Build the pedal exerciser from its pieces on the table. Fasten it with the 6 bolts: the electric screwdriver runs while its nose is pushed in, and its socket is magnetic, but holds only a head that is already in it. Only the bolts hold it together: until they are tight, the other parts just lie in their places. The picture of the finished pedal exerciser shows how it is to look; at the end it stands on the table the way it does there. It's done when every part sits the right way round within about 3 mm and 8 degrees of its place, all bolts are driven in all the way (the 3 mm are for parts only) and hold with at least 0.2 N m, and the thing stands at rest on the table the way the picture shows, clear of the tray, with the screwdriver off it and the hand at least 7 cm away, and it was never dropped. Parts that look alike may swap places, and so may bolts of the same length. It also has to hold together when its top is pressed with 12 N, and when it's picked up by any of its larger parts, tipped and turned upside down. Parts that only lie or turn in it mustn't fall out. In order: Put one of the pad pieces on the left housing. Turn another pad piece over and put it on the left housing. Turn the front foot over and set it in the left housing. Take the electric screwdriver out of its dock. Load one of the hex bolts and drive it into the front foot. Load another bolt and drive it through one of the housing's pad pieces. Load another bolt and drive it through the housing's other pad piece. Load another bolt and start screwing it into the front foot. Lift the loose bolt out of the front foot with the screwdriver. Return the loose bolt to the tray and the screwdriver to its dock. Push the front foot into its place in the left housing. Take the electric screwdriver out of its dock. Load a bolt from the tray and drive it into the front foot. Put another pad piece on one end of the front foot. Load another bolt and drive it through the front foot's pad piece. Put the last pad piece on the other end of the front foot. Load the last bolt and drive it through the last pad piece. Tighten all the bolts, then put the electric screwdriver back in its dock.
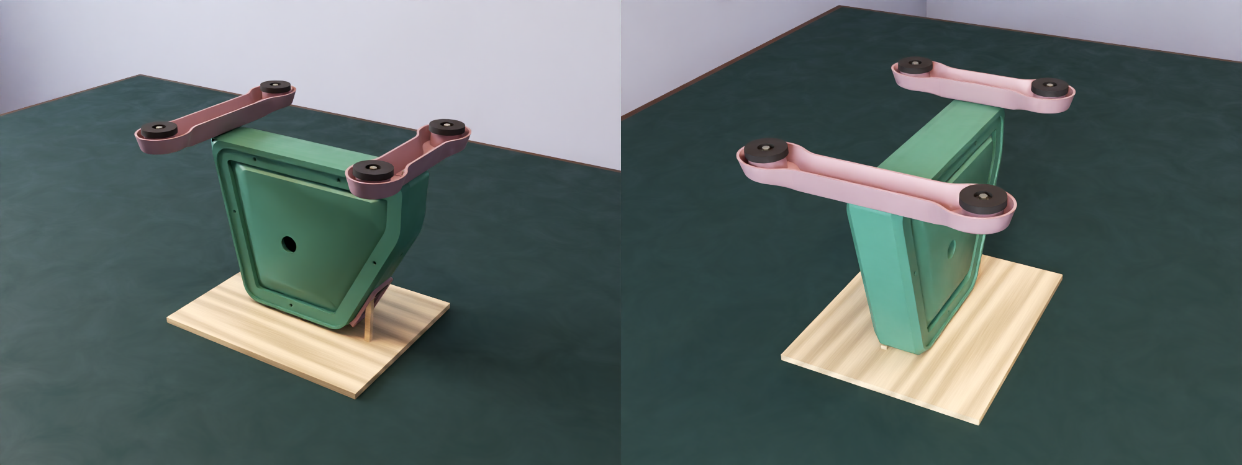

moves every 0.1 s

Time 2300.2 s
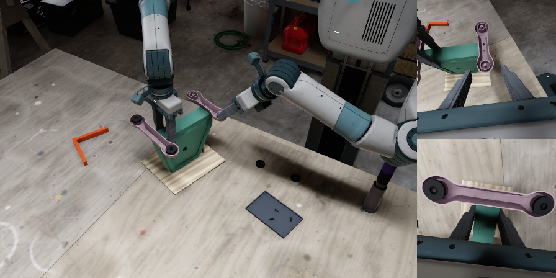C544 R469704464500600500433500574047e467616547 L518684474457578546572500569068e623660417

hold
hold
hold
hold
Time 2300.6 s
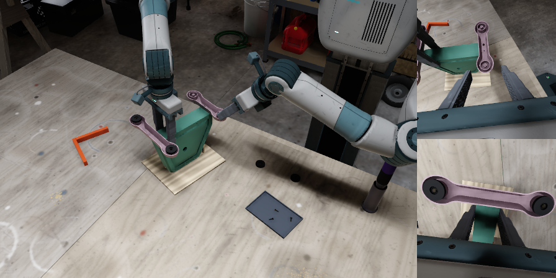C544 R469704464500600500433500575047e467616547 L517684474457578546572500569068e623660417

hold
hold
hold
hold
